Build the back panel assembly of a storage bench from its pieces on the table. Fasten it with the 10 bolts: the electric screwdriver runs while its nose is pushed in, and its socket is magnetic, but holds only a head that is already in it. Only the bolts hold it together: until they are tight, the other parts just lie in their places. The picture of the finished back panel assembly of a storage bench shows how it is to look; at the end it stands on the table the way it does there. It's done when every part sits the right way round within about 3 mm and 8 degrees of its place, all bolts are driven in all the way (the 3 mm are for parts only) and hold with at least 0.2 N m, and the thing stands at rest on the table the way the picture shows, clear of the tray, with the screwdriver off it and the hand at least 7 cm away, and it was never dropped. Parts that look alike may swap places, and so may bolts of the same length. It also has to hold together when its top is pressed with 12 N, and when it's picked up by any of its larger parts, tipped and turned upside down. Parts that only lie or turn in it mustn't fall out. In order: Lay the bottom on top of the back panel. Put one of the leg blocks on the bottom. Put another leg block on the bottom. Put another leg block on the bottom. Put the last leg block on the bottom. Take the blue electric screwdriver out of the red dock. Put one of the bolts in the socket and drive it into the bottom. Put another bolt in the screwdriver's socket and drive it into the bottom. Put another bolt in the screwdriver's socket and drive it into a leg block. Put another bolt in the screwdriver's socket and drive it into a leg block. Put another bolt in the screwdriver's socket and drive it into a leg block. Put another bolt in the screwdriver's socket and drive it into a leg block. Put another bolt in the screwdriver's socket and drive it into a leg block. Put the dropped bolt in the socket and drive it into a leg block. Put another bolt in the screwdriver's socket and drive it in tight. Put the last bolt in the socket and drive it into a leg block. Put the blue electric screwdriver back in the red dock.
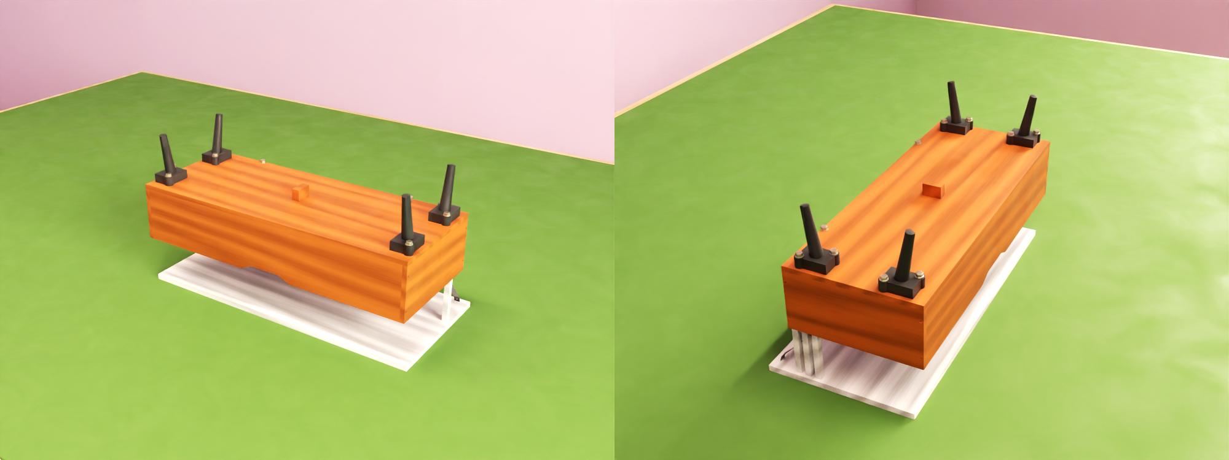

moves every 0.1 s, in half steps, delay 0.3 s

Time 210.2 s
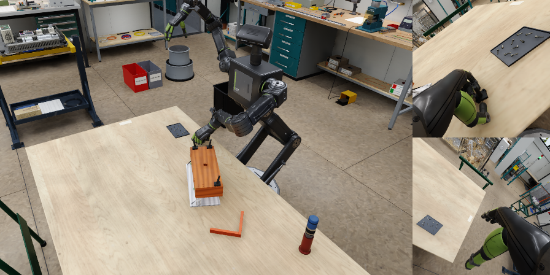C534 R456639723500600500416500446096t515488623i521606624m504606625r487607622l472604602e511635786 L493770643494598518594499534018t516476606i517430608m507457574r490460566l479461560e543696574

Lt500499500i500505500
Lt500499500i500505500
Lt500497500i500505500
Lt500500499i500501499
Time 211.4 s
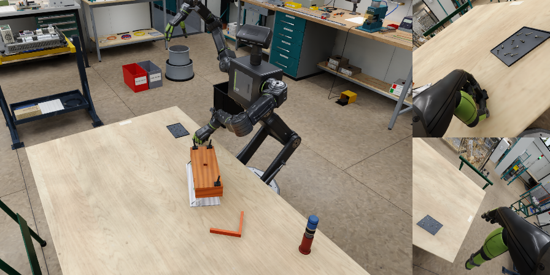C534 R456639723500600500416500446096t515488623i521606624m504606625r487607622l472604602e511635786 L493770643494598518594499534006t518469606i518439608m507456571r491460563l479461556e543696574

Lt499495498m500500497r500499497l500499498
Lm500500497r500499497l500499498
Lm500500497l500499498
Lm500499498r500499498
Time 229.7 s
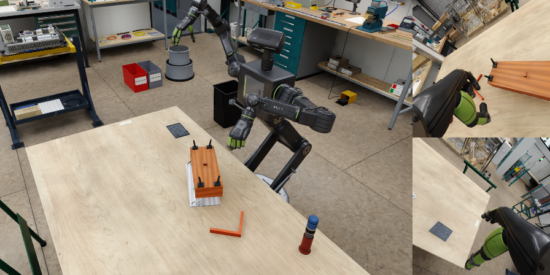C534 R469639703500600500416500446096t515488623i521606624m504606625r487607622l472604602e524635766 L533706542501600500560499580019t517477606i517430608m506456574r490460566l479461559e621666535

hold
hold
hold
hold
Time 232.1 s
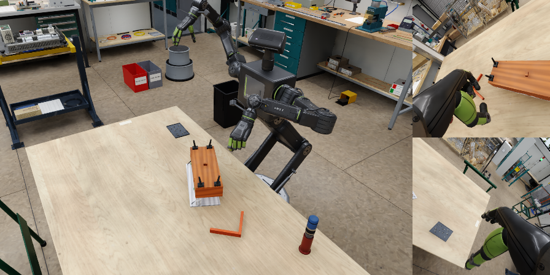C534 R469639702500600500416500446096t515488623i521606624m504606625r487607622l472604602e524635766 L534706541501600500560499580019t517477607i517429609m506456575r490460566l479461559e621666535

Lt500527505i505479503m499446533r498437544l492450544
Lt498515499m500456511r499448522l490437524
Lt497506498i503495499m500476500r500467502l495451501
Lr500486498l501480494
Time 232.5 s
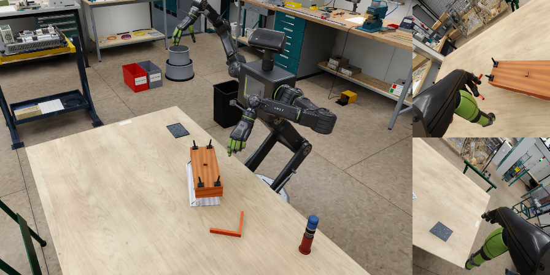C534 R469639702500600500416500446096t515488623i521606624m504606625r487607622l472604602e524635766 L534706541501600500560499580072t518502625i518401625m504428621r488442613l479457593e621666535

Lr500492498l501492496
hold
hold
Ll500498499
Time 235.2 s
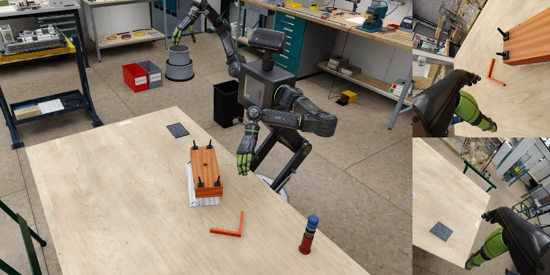C534 R469639702500600500416500446096t515488623i521606624m504606625r487607622l472604602e524635766 L549716521535591478566493575096t515512623i521394624m504394625r488393622l472396602e623669535

L541530445478508471500
L545530442478508471500
L544530441477508474500
L543530439477508474500
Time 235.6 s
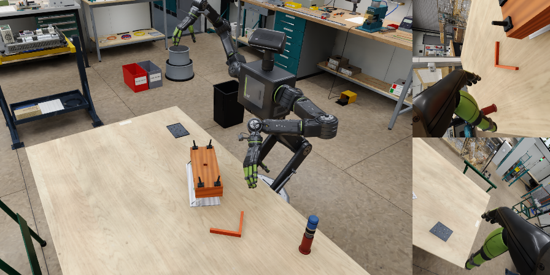C534 R469639702500600500416500446096t515488623i521606624m504606625r487607622l472604602e524635766 L558722509552576461569489572096t515512623i521394624m504394625r488393622l472396602e625672535

L544530441477508474500
L546528444476508475500
L546530444476508475500
L548532440476508475500
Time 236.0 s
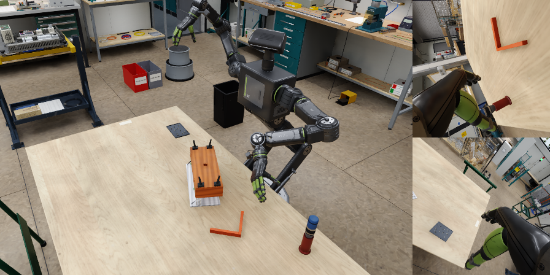C534 R469639702500600500416500446096t515488623i521606624m504606625r487607622l472604602e524635766 L569729494564555446570486570096t515512623i521394624m504394625r488393622l472396602e628675535

L550530439477508477500e512522504
L550528439478508479500
L547522443481508481500
L540516450486506488500
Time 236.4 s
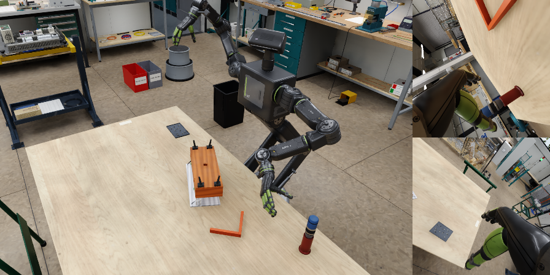C534 R469639702500600500416500446096t515488623i521606624m504606625r487607622l472604602e524635765 L581735479569528433572485568096t515512623i521394624m504394625r488393622l472396602e631680536

L533510461491502494500
L526504473
L516498483
hold
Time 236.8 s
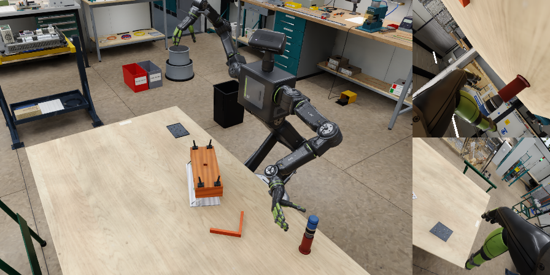C534 R469638702500600500416500446096t515488623i521606624m504606625r487607622l472604602e524635765 L590739468568512428573485567096t515512623i521394624m504394625r488393622l472396602e632683537

hold
hold
hold
hold
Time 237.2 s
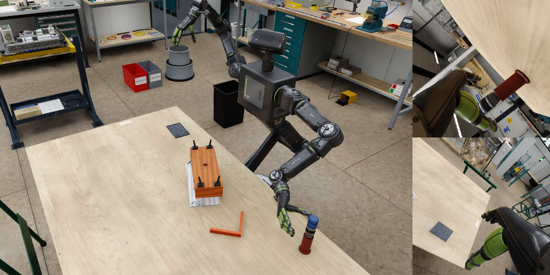C534 R469639702500600500416500446096t515488623i521606624m504606625r487607622l472604602e524635765 L594740464569510428573485567096t515512623i521394624m504394625r488393622l472396602e633683537

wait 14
L503498498
L516498488499500498500
L529496475
L539496464e525510510
L544496457
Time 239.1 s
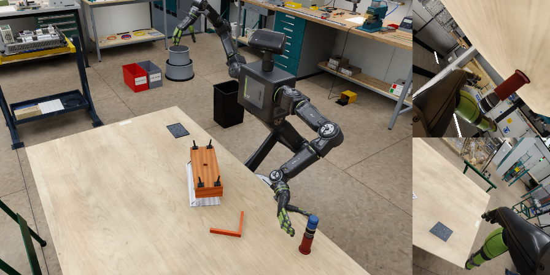C534 R469639702500600500416500446096t515488623i521606624m504606625r487607622l472604602e524635765 L595740462569510428573485567096t515512623i521394624m504394625r488393622l472396602e634683537

L546498456499502498500
L541498459
L531500467
L524500474
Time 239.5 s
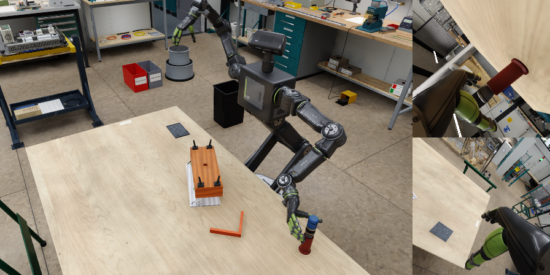C534 R469639702500600500416500446096t515488623i521606624m504606625r487607622l472604602e524636765 L603740455569509428573484567096t515512623i521394624m504394625r488393622l472396602e638684539

L518500480
L512498486
hold
L500498500
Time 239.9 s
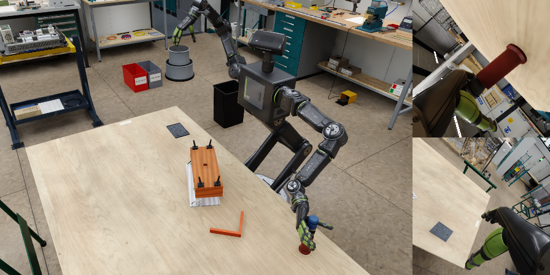C534 R469639702500600500416500446096t515488623i521606624m504606625r487607622l472604602e524636765 L610740448568509427573484567096t515512623i521394624m504394625r488393622l472396602e639685539

hold
hold
hold
hold
hold
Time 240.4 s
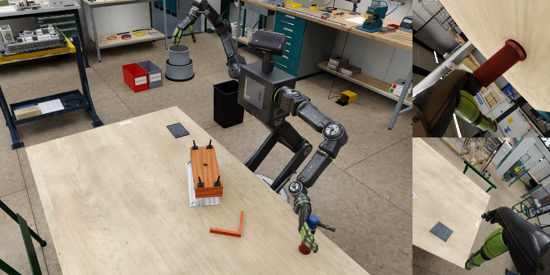C534 R469639702500600500416500446096t515488623i521606624m504606625r487607622l472604602e524636765 L611740446568509427573484567096t515512623i521394624m504394625r488393622l472396602e639685539

hold
Li499500500m500503501r500501500
Li497500500m500523498r500516502l500505503
Li495500500m500550480r500543492l502529507
Li495501500m502556456r502562465l506558492
Lm502536456r502548447l507559462
Lm502513472r502522454l505535453
Ll501508466
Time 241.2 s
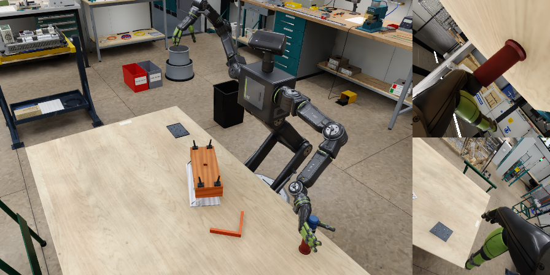C534 R469639702500600500416500446096t515488623i521606624m504606625r487607622l472604602e524636765 L611740446568509427573485567077t515512623i517395624m504443606r488438613l474427609e639685539

Lm500501494r501500487l500500485
Lm500500494r500497489l501498485
Lm500500493r500498486l501497483
Lm500500492r500496486l501496482
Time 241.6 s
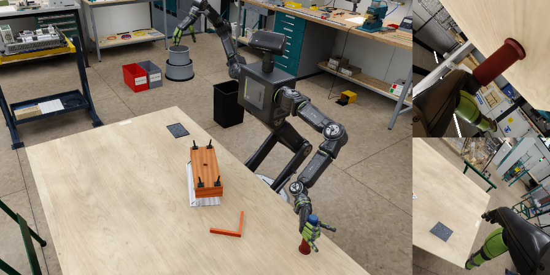C534 R470638702500600500416500446096t515488623i521606624m504606625r487607622l472604602e524636765 L612740446568508427573485567071t515512623i515395624m506457581r490461577l478463575e639685539

Lm500500492r500497484l500496481
Lt500489502i500505502m500498493r500498487l500497482
Lm500498494r500498489l500498484
Ll500497485
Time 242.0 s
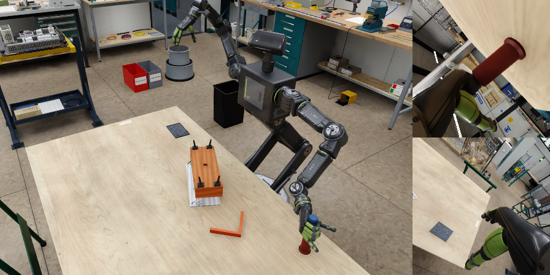C534 R469638702500600500416500446096t515488623i521606624m504606625r487607622l472604602e524636765 L612740446568508428573485567070t515512623i515395624m506458580r490461577l479463575e639685539

Lt500495500i500505500
Lt500496500m500499494
Lt500496500i500504500l501498485
Lt500495500i500505500
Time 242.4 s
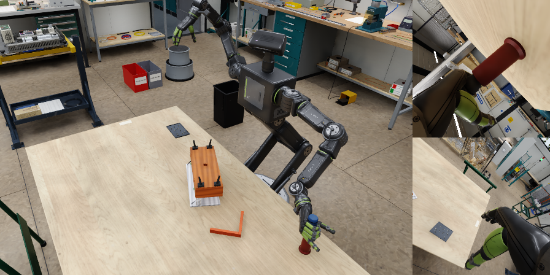C534 R469638702500600500416500446096t515488623i521606624m504606625r487607622l472604602e524636765 L612740446568508428573485567056t515501625i515401626m506458580r490462577l478463575e639685539

Li500505500
Lt500496500i500504500
Lt500496500i500504500
Lt500496500i499505500
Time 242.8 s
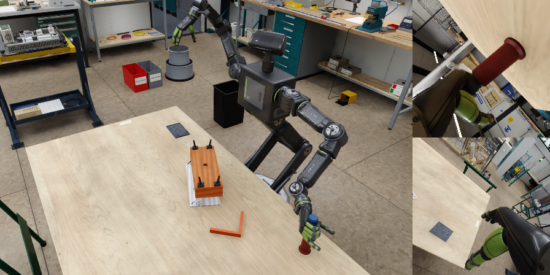C534 R469638702500600500416500446096t515488623i521606624m504606625r487607622l472604602e524636765 L612740446568508428573485567049t515496625i515407626m506458580r490462577l478463575e639685539

Lt500496500
Lt500497500i500504500
Lt500497500i500504500
Lt500497500i500504500
Lt500497500i500505500
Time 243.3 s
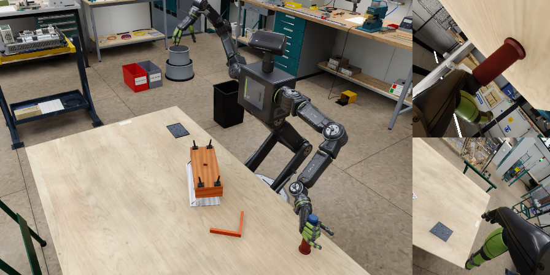C534 R469639702500600500416500446096t515488623i521606624m504606625r487607622l472604602e524636765 L612740446568508428573485567040t515491625i515414625m506458580r490462577l478463575e639685539

Lt500497500i500505500
Lt500497500i500505500
Lt500497500i500505500
Lt500497500i500505500
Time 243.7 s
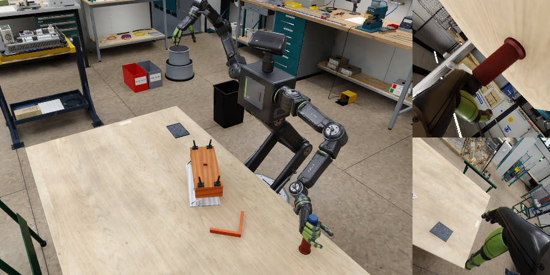C534 R469638702500600500416500446096t515488623i521606624m504606625r487607622l472604602e524636765 L612740446568508428573485567034t515487625i515419625m506458580r490462577l478463575e639685539

Lt500496500i500505500
Lt500496500i500506500
Lt500496500i500506500
Lt500495500i500506500
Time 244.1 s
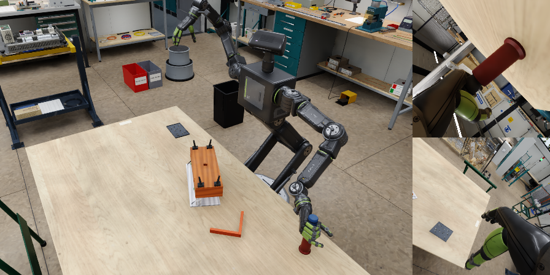C534 R469638702500600500416500446096t515488623i521606624m504606625r487607622l472604602e524636765 L612740446568508428573485567028t515484625i515424626m506458580r490462577l478463575e639685539

Lt500495500i500506500
Lt500495500i500506500
Lt500495500i500506500
Lt500495500i500506500
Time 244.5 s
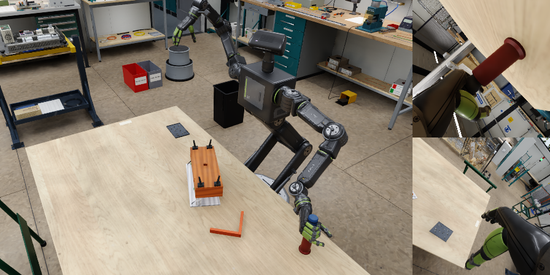C534 R469638702500600500416500446096t515488623i521606624m504606625r487607622l472604602e524636765 L612740446568508428573485567018t515478625i515432626m506458580r490462577l478463575e639685539

Lt500495500i500506500
Lt500495500i500500499
Lt500495500
Lt500495500i500498500
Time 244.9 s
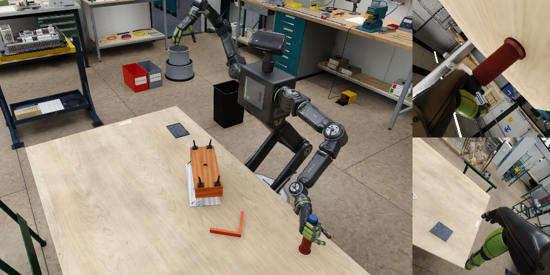C534 R469639702500600500416500446096t515488623i521606624m504606625r487607622l472604602e524636765 L612740446569508428573485567010t515473625i515438626m506458580r490462577l478463575e639685539

Lt500495500
Lt500494500i500498501
Lt500494500i500499500
Lt500494500
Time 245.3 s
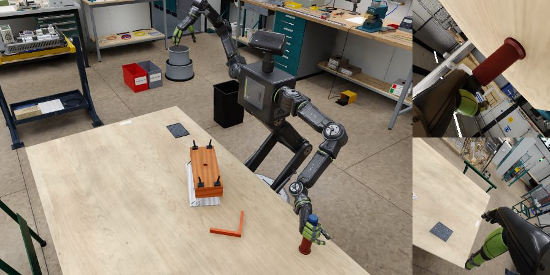C534 R469638702500600500416500446096t515488623i521606624m504606625r487607622l472604602e524636765 L612740446569508428573485567004t515467625i516438625m506458580r490462577l478463575e639685539

Lt500494500
Lt500497499i500504499
Lt501492496i501510497
Lt501487494i502516495
